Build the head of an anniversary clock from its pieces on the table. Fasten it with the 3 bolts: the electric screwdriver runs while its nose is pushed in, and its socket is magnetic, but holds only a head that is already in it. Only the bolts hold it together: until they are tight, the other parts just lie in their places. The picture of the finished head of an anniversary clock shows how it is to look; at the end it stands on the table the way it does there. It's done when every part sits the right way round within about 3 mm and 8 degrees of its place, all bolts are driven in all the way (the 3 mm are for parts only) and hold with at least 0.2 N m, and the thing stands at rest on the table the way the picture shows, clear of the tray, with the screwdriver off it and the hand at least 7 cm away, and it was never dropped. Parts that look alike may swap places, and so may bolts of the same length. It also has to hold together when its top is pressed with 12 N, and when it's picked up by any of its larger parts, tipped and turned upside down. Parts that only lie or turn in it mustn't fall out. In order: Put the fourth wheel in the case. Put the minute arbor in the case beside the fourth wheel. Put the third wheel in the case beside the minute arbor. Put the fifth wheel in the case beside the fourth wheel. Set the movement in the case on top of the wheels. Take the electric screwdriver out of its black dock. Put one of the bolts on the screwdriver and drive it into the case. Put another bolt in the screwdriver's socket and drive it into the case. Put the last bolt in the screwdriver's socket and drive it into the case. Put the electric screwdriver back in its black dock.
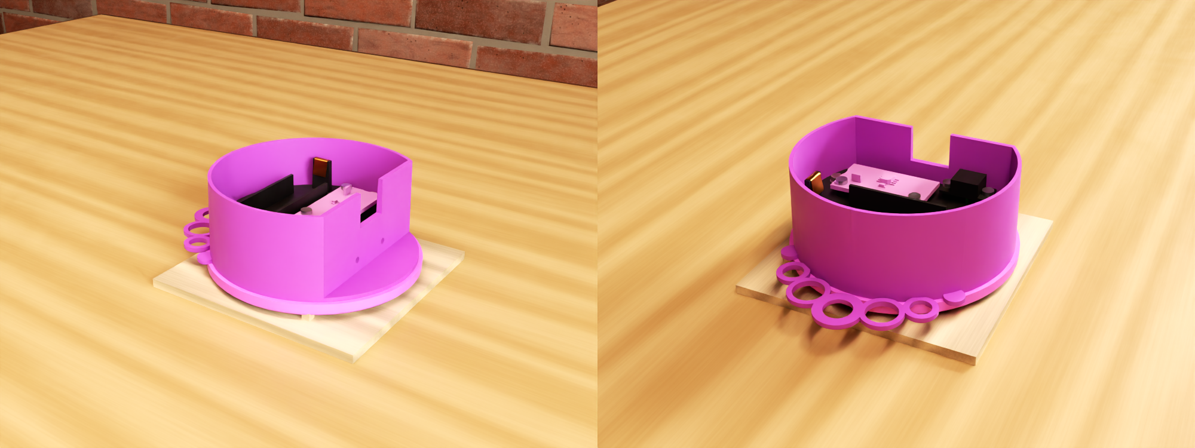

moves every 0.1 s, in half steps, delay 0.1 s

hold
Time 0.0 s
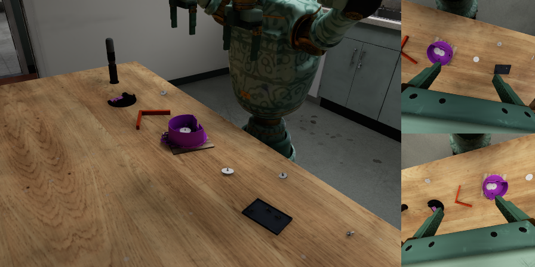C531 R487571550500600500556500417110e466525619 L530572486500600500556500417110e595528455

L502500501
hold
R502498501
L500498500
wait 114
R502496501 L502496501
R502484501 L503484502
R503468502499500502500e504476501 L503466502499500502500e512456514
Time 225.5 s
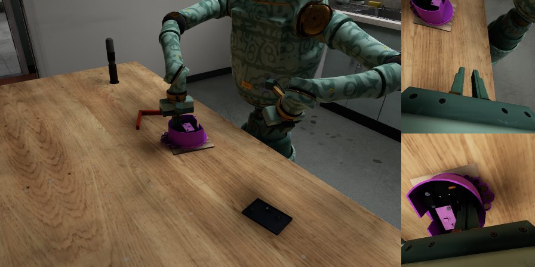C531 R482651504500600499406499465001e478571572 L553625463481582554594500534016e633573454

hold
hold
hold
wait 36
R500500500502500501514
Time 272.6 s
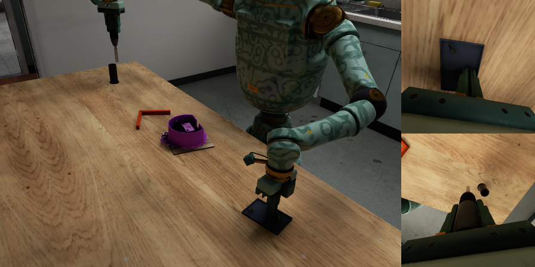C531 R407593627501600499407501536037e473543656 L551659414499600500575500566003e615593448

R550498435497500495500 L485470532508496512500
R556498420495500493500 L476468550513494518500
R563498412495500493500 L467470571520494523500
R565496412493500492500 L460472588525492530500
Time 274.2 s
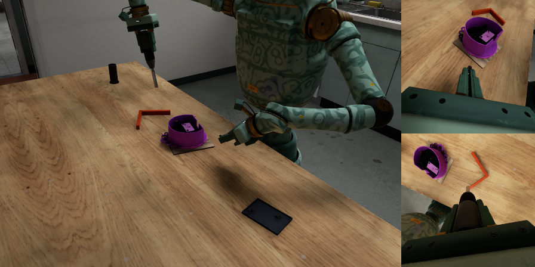C531 R455594557519597487409522535037e465542635 L520640476436562546558500581003e627603457

R562498409493500492500 L490502510
R564498407493500492500
R562498409494500495500
R562498409493500492500 L502498501
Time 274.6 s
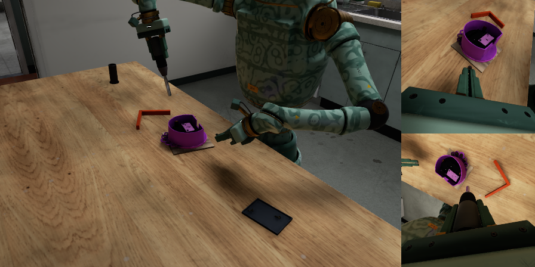C531 R468595538524596483410528534037e462543621 L518641478435561546558500581003e625605458

R562498409493500492500
R562498409493500492500e511502419
R561496411494500495500
R564496410494500495500
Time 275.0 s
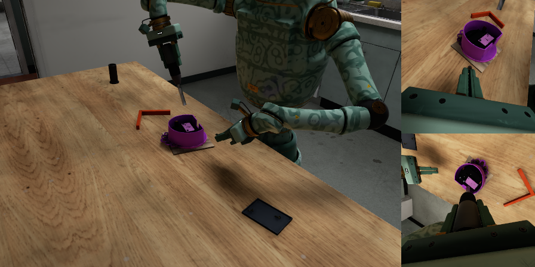C531 R483595516529594480412534532037e464544600 L518641478435561546558500581003e625605458

R562500409492500494500
R561500408493500492500
R558502418495502493500
R552508432495502496500
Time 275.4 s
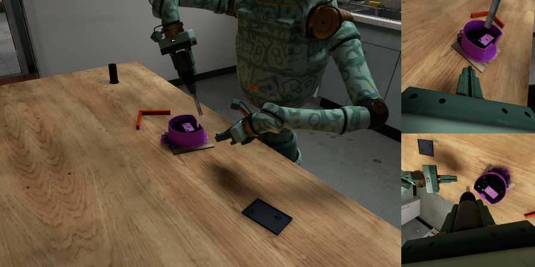C531 R494595500533592477413539531037e468546586 L518641478435561546558500581003e625605458

R542516447495500496500
R531520464
R520520478
R510516490
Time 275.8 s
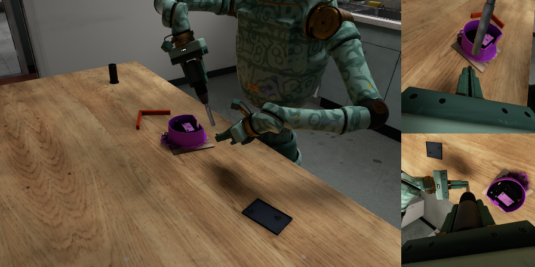C531 R502600490535590476414541531037e473550575 L518641478435561546558500581003e625605458

R505510497
hold
hold
hold
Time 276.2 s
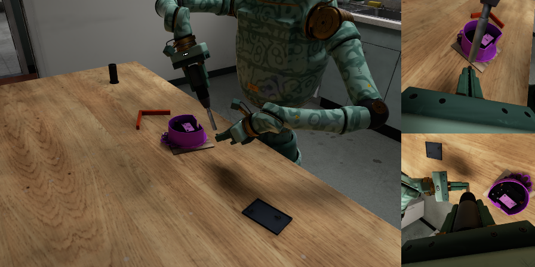C531 R503602489535590475414541531037e474551574 L518641478435561546558500581003e625605458

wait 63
R502498501
R503504500
R504508501
R504508501
R504506501 L502496501
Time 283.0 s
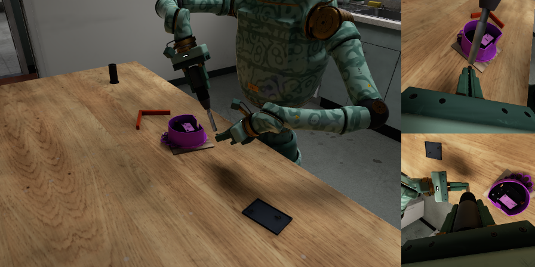C531 R503603489535590475414541531037e474552574 L518641478435561546558500581003e625605458

R506506499
R504504498 L502498501
R503502500
R503502500
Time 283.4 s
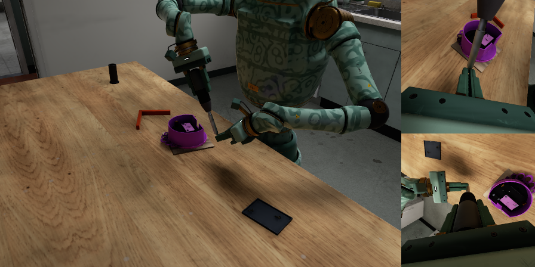C531 R504605488535590475414541531037e474553573 L518641478435561546558500581003e625605458

R504504501
R506506499498500499500
R506506499
R504506498
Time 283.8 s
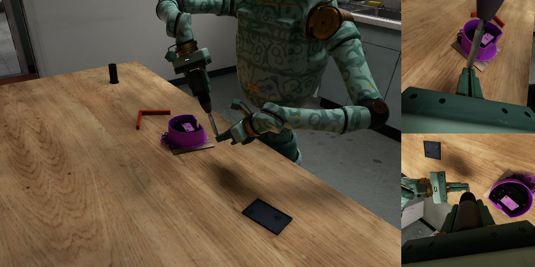C531 R504606488535590475414541531037e474554573 L518641478436561546558500581003e625605458

R507508498
R507508498
hold
R503502500
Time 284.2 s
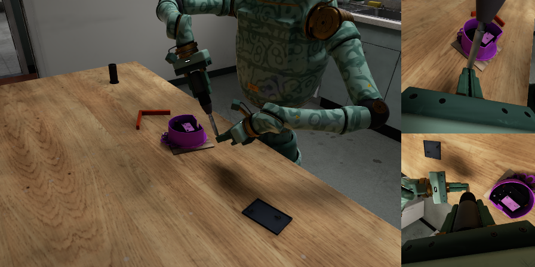C531 R505607488535590475414542530037e475554573 L518641478436562546558500581003e625605458

R500498500
R499494502
R499492502
R500494503
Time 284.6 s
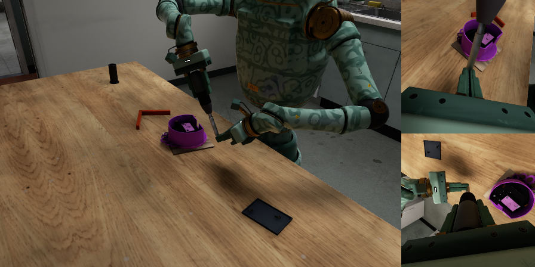C531 R504606488535590475414542530037e475554573 L518641478436561546558500581002e625605458

hold
hold
R500496500
hold
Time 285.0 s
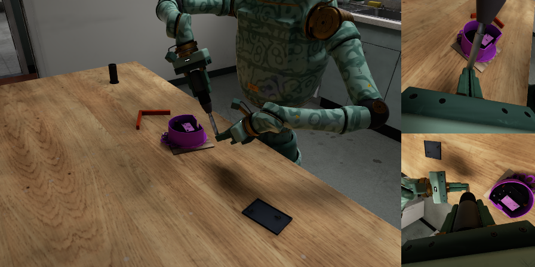C531 R504606488535590475414542530037e474554573 L518640478435561546558500581002e625605458

hold
hold
hold
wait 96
L502500501500500500515
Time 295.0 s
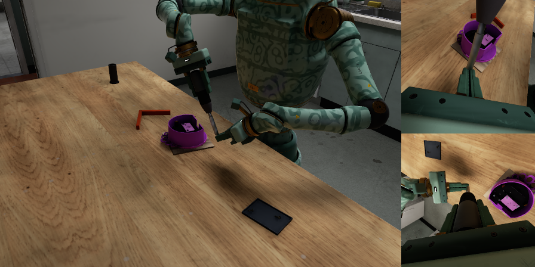C531 R504606488535590475414542530037e474554573 L518641478435561546558500581002e625605458

L502500501500500500509
hold
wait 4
R500494503 L501498498
R498490503 L504496498
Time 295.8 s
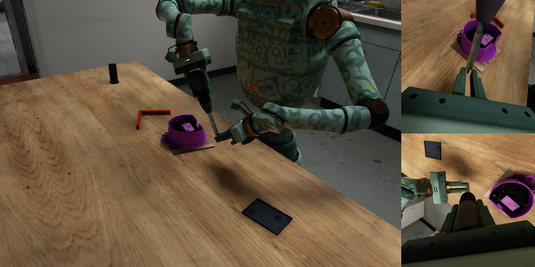C531 R504606488535590475414542530037e474554573 L518641478435561546558500581011e625605458

R495484506 L511492493
R491478511502500501500 L517488491
R486474524505500507500 L521486493503500505500
R480474541507500511500 L520488501508500512540
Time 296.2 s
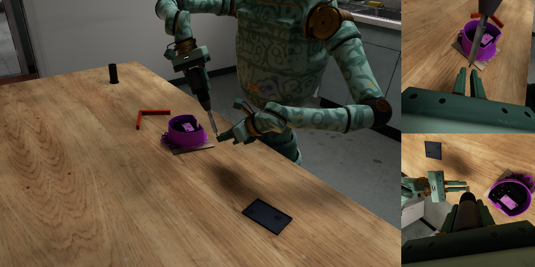C531 R503604489535590475414541531037e474552574 L520639477435561546558500581011e627603457

R474476558512500517500 L512488514513500518540
R467480576515500522500 L497488533519500528540
R463486588520500526500 L479490555525500536540
R465494592522500527500 L468492569529500541540
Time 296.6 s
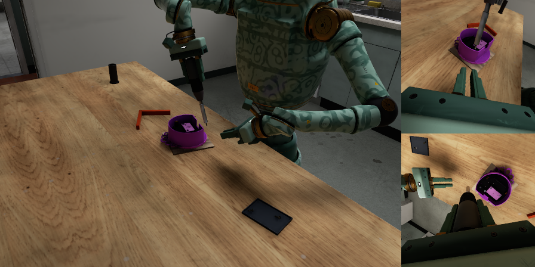C531 R498599501523596483410528534037e471544581 L522637480428547551558500581011e632605461

R468500585520500526500 L461494574530500542540
R475506570517500521500 L459498570527500540523
R481510549513500516500 L460502563521498532500
R488512531510500510500 L464506551515500522500
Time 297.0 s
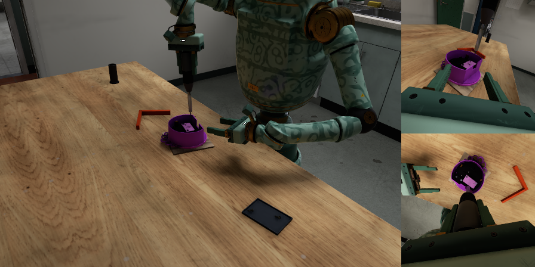C531 R491600519504600497407505536037e469535589 L513636496419510558558500581070e626624482

R495512516 L470508535508500512500e465530547
R499510507 L476510524503500505500
L482508516
L490504510
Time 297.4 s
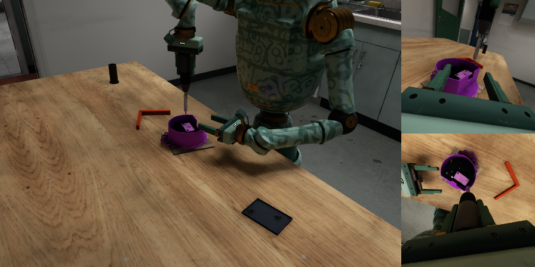C531 R490603522501600500407501536037e469536590 L507638503419500558558500581070e620629489

L498502503
hold
hold
hold
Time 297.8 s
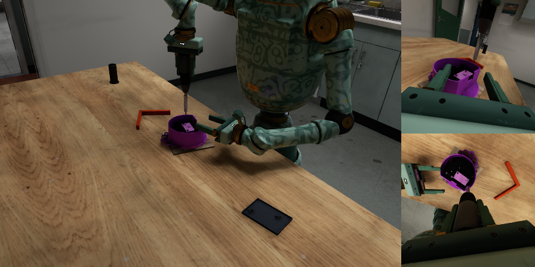C531 R490603522501600500407501536037e469536590 L506639503419500558558500581070e620629489

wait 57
R502498501 L499498502500500500530
R503502500 L490498503
R501510498 L482500503
R500522500 L471500505
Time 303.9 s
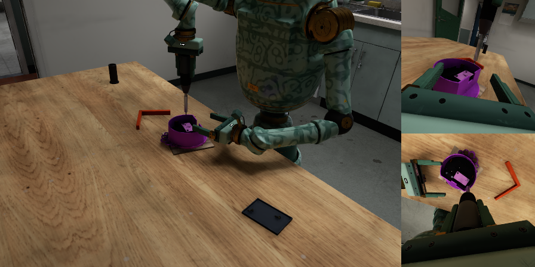C531 R490604522501600500407501536037e469536590 L505639504419500558558500581100e619629489

R499528502 L461500507
R499530502 L451498510
R500528500 L450500508
R502522501 L457502506
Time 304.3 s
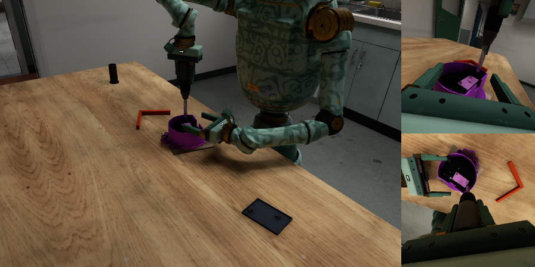C531 R489610522501600500407501536037e468539589 L496639505419500558558500581100e612630490

R502514501 L469504506
R502508501 L482506503
R502504501 L492506504
R502502501 L499506502
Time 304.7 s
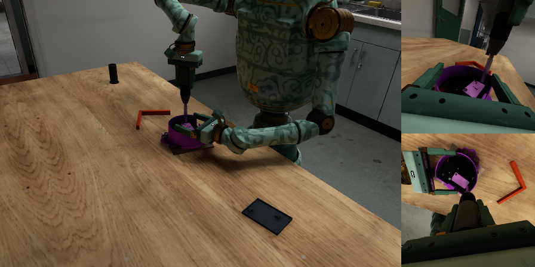C531 R489614522501600500407501536037e468542588 L490640506419500558558500581100e604630490

R502500501 L500504500
R502500501
R500500500 L501502498
R500500500
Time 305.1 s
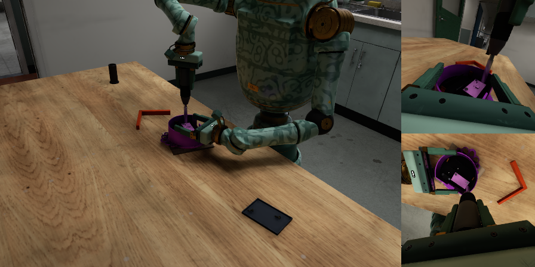C531 R489615522501600500407501536037e468542588 L490641506419500558558501581100e604630491

hold
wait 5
R500500500
R500504500
R500508500
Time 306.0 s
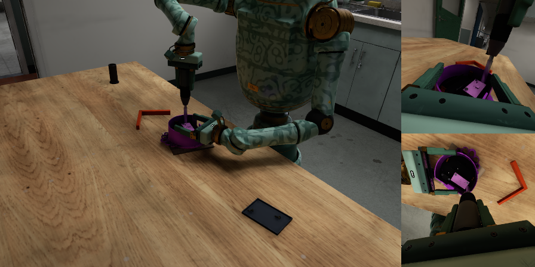C531 R489616522501600500407501536037e468543588 L490641506419500558558501581100e604630491

R500510503
hold
hold
R500506500
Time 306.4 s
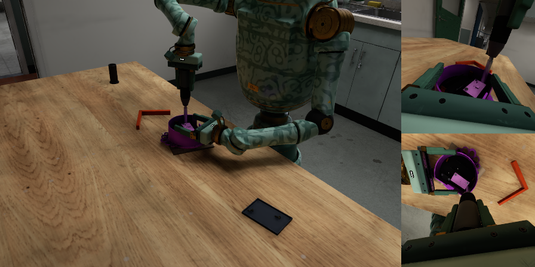C531 R489616522501600500407501536037e468543589 L490641506419500558558501581100e604630491

hold
R500506500
R500508500
hold
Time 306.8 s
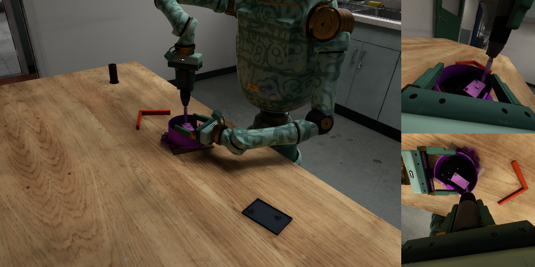C531 R489617522501600500407501536037e468544588 L490641506419500558558501581100e604630491

hold
hold
hold
hold
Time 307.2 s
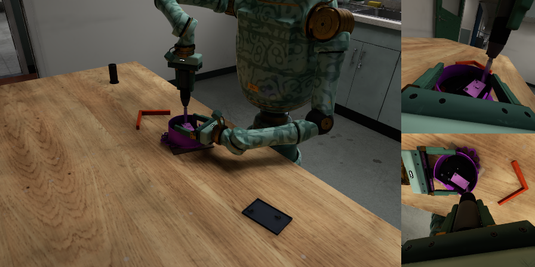C531 R489617522501600500407501536037e468544588 L490641506419500558558501581100e604630491

R500508500
hold
hold
hold
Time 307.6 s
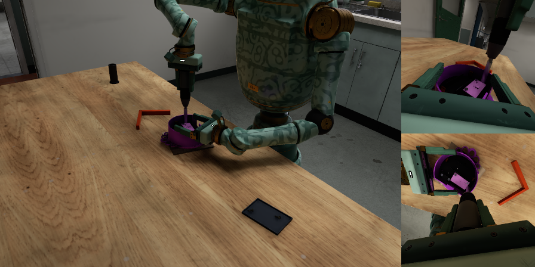C531 R489617522501600500407501536037e468544588 L490641506419500558558501581100e604630491

hold
hold
R499508502
hold
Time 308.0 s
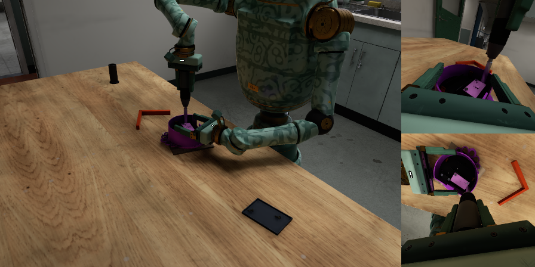C531 R489617522501600500407501536037e468544588 L490641506419500558558501581100e604630491

hold
hold
R500506500
R500508500
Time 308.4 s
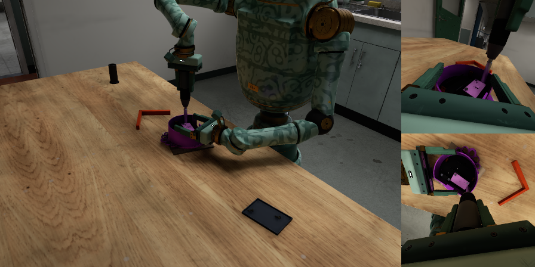C531 R489617522501600500407501536037e468544588 L490641506419500558558501581100e604630491

hold
hold
hold
hold
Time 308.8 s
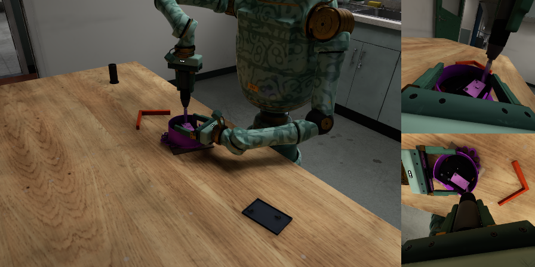C531 R489618522501600500407501536037e468544588 L490641506419500558558501581100e604630491

hold
R500508500
hold
hold
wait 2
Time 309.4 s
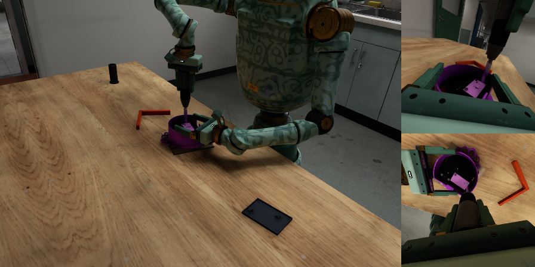C531 R489618522501600500407501536037e468544588 L490641506419500558558501581100e604630491

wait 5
L500504500
L500506500
R499506502
R499504502 L500506500501500498500
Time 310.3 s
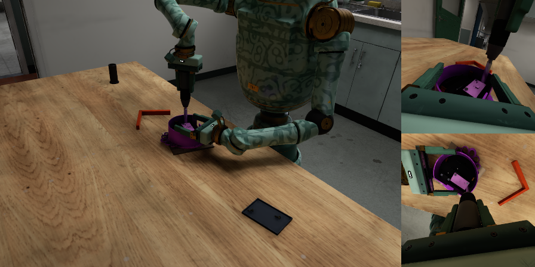C531 R489618522501600500407501536037e468544588 L490641506419500558558501581100e604630491

R499500502
R500496500
R500492500
R500488500
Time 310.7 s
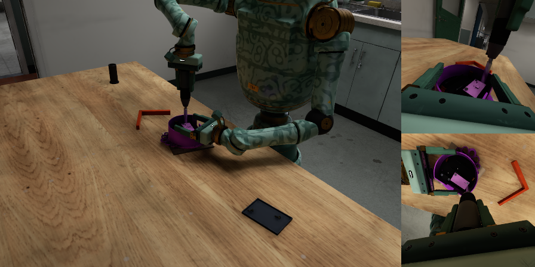C531 R489617522501600500407501536037e468544588 L490641506419500558558501581100e603630491

R500480500
R500472500
R500464500
R500456500
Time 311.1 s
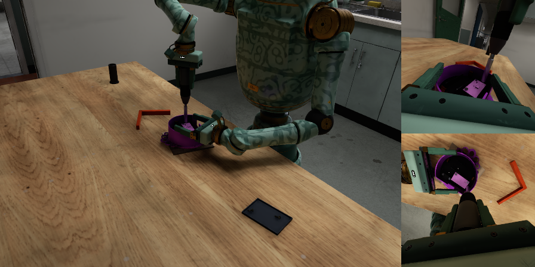C531 R489613522501600500407501536037e468541589 L490641506419500558558501581100e604630491

R500452500
R500454500
R500462500
R498474499
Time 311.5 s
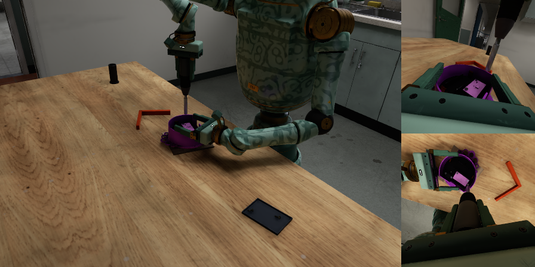C531 R490605522501600500407501536037e469537590 L490641506419500558558501581100e604630491

R498486499
hold
hold
hold
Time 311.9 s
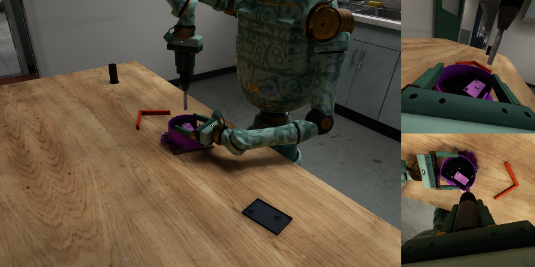C531 R489601522501600500407501536037e469535590 L490641506419500558558501581100e604630491

Re497512500 Le506486464
hold
hold
L503506500
